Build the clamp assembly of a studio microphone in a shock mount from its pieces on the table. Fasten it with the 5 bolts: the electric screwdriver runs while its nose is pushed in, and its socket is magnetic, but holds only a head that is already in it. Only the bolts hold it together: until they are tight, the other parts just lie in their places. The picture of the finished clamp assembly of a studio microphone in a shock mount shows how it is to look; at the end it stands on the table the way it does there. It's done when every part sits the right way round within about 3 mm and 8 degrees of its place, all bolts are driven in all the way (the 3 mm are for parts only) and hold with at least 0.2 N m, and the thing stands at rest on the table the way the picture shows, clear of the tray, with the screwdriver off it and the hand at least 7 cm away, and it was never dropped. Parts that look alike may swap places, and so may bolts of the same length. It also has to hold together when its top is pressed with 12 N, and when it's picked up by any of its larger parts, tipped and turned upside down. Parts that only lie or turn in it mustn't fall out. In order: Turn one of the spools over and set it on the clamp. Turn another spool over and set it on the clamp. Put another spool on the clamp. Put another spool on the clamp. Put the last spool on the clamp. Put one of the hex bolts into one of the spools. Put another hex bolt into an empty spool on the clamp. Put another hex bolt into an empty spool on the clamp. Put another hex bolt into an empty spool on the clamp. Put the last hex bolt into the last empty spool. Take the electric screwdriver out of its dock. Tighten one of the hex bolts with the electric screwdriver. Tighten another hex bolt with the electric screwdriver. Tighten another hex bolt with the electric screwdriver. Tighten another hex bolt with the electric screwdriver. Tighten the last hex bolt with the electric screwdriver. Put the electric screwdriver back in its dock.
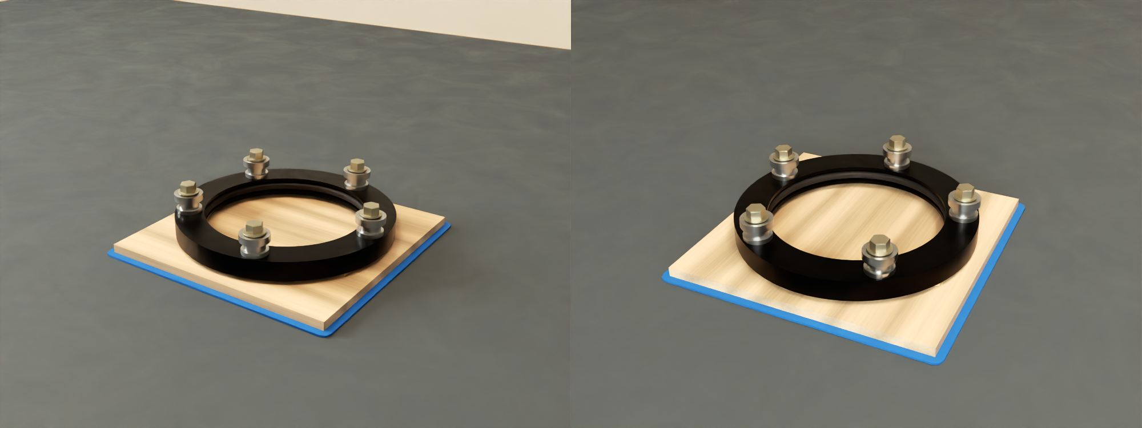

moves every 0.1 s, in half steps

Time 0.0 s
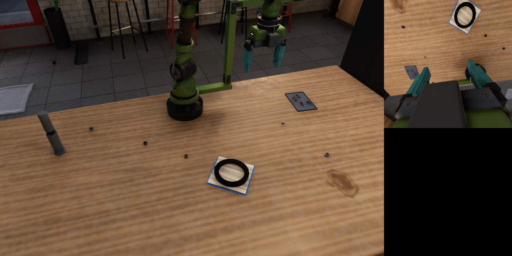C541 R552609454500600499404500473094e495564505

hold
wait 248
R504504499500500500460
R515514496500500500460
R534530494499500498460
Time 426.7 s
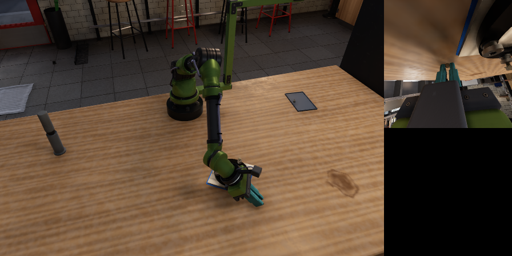C541 R550692384565575486521500598011e509600452

hold
hold
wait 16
R500492500
R498476501
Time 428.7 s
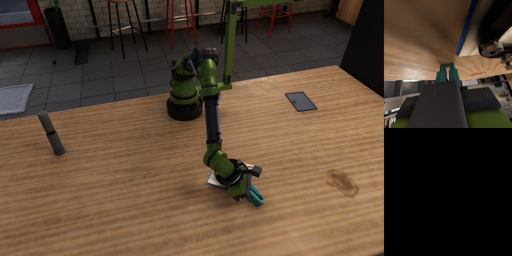C541 R550692384565575486521500598011e506599451

R497462502501496504500
R495458504503490513500
R491460507503486523500
R487466513505482529500
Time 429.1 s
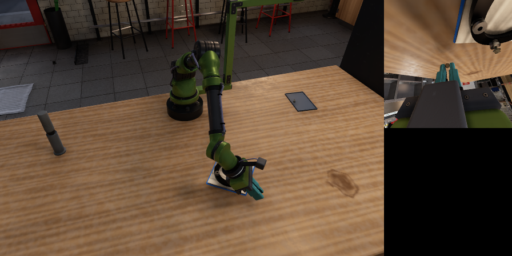C541 R548684385558581491515500599011e508595455

R481474518505480532500
R475480520503480533500
R474486522500480533500
R474490525500480533500
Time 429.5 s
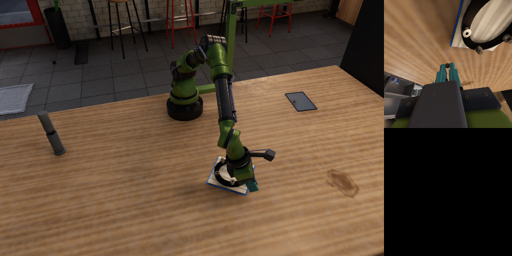C541 R543679389537593500500500600011e513592459

R472492527499480531500
R471492528499480531500
R471494528497478532500
R472494527495478532500
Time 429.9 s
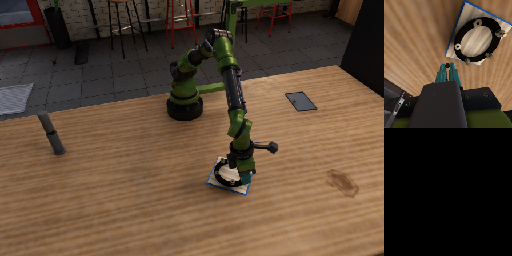C541 R537677395514599502485500599011e518590464

R471494525495480532500
R471494525495480532500
R472494527492480532500
R472494527489480531500
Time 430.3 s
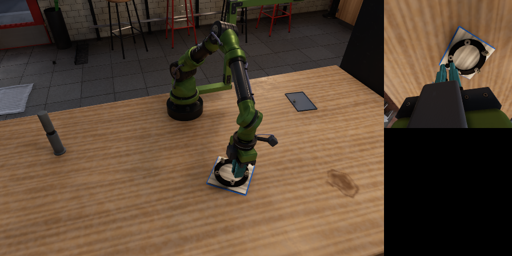C541 R531676401490599497470500595011e523587472

R471494525488480530500
R473494524488480530500
R473494524488480530500
R471494525487480528500
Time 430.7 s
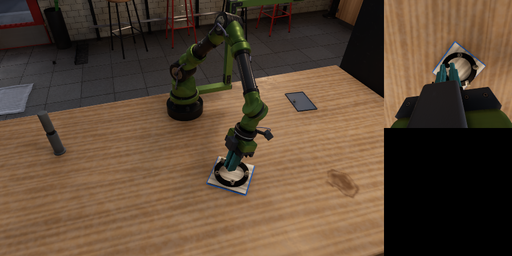C541 R525674406470594484455501589011e527583481

R470500526485480527500
R471506525484480528500
R473516521484482528500
R479526516484484525500e532514528
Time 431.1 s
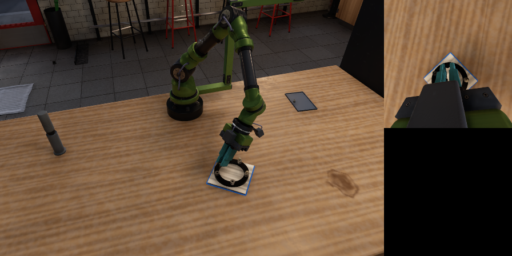C541 R519675411457585470444501583011e532583491

R489532509488488517500
R498532504493492508500e512512496
R498524501
R500512500
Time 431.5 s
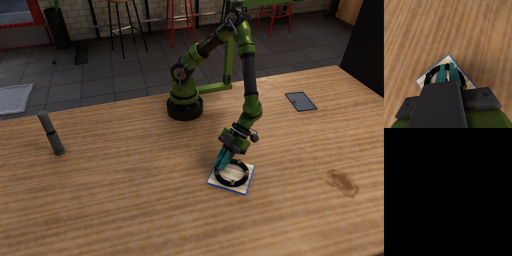C541 R517682412451578460437500578011e536585492

hold
hold
hold
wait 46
R501504502
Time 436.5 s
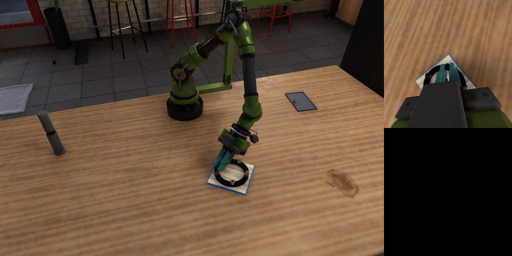C541 R517683412452578460437500578011e536585492

hold
R500504500
R500504500
R500504500
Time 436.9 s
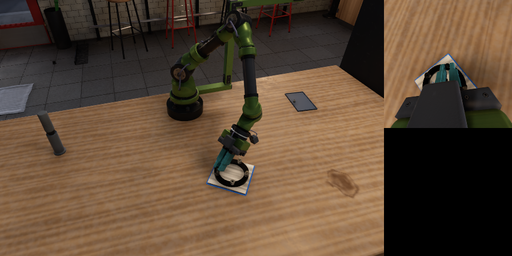C541 R518684412452578460437500578011e536586491

hold
R500502500
R500504500
R500504500
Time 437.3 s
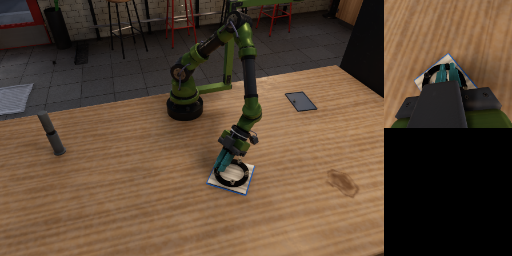C541 R518684412452578460437500578011e536586491

R500504500
R500506500
R500508500
R500508500
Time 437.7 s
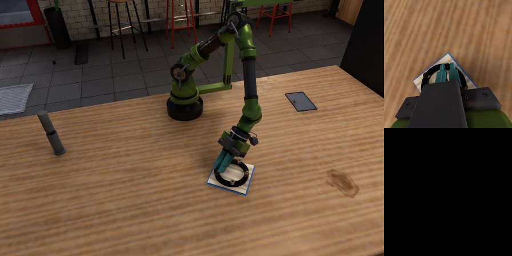C541 R518685412452578460437500578011e537587491

R500508500
R500506500
R500504500
hold
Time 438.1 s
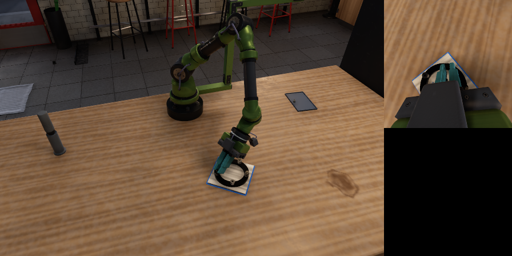C541 R518687412452578460437500578011e538588490

hold
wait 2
Re512508509
hold
hold
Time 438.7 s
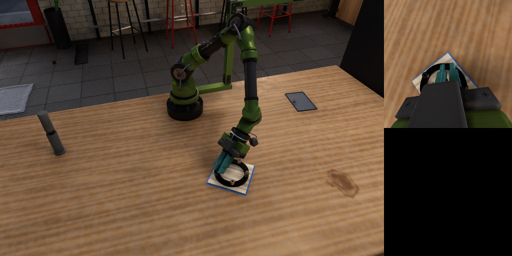C541 R518687412452578460437500578011e539589491

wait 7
R500500500500500500514
R500500500500500500509
hold
hold
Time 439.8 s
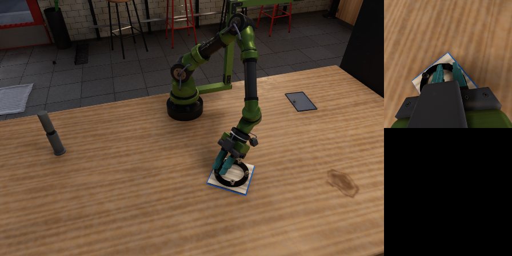C541 R518687412452578460437500578024e539589491

hold
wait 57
R500500500500500500491
R504492502
R508478507e482480504
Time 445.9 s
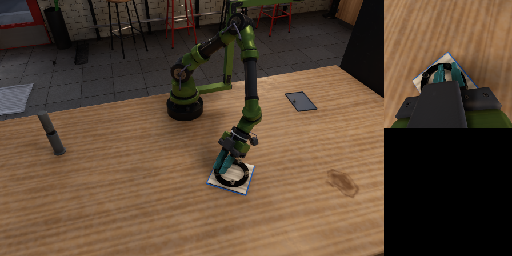C541 R518686413451578460437500578017e539589492

R518466516502500499500e465464507
R530460532505498496500e453454514
R546464553508494491500e442450517
R560474570513490485500e434448516
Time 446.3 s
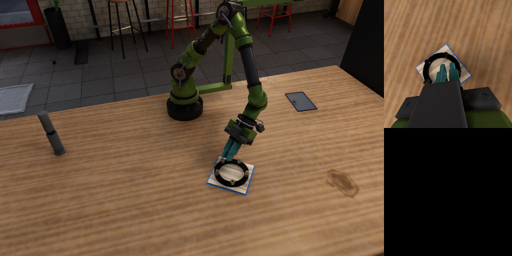C541 R526678421457582462435500576011e529579495

R570484580516488482500e436456512
R575492586518486481500
R576496588520486480500
R576500588521486481500e473484511
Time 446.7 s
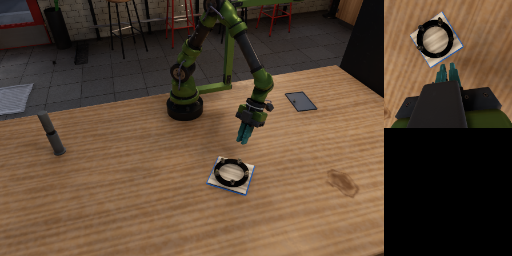C541 R542676440473592470427501569011e518572498

R578500587522488483500
R574502585522488483500
R575504586522486483500
R575506586522486483500
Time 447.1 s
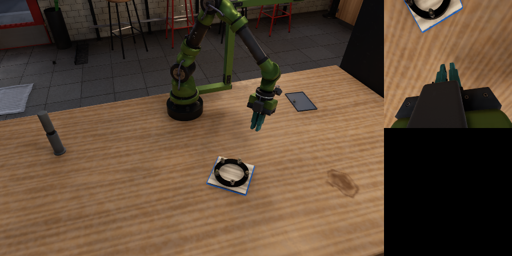C541 R556676456485597481421500562011e515570500

R575504586524486482500
R574502585525486483500
R576502585523486484500
R579502585523488484500
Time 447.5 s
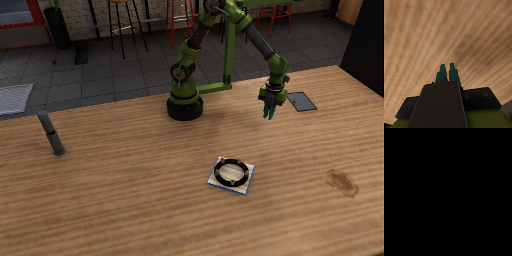C541 R574677477500600500415500552011e517571501

R578502587525488486500
R575500586525486486500
R575502586525486486500
R575506586525486486500
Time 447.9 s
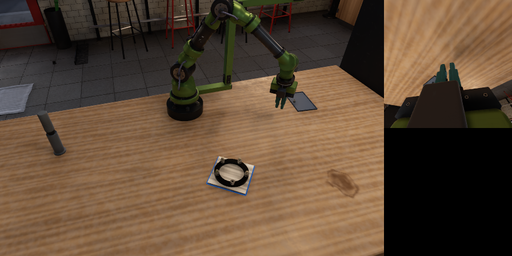C541 R591677496508598518410500543011e523574499

R575508586526486488500
R575506586524488489500
R574508585525488490500
R571512584525486490500
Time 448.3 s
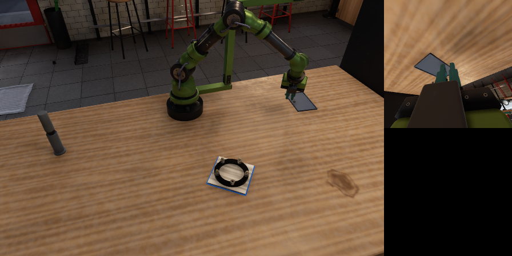C541 R605678513512593534406499535011e533581497

R565520576523488490500
R557530567518492494500
R540534545512496496500
R522536521
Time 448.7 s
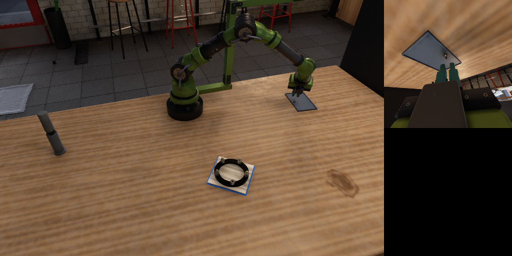C541 R617684527514587548404499529011e543592496

R509526505
R503512500
hold
hold
hold
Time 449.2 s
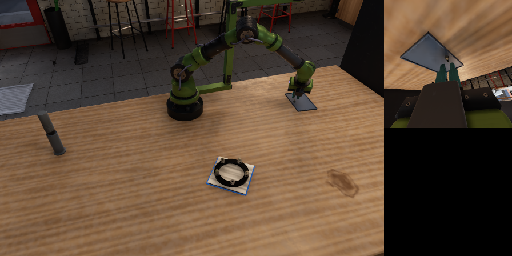C541 R617687528514587548404500529011e545594496

hold
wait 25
R501502504
R503508513
R504512518
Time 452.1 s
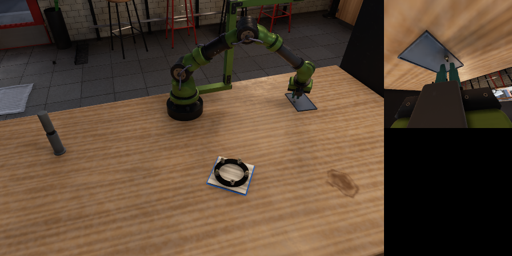C541 R618688529514587548404500529011e546594496

R502514516
R501516512
R501518507
R500518503500498500489
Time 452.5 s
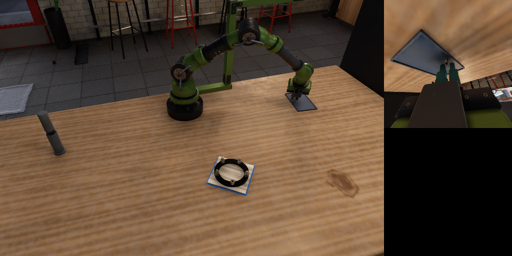C541 R618692531514587548404500529011e547596497

hold
R502502499
hold
hold
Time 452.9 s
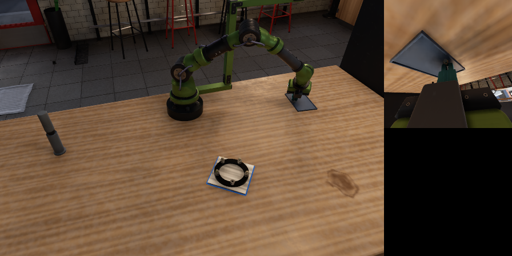C541 R618692531514587548404500528004e548597497

hold
hold
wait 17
R500494500
R498480501
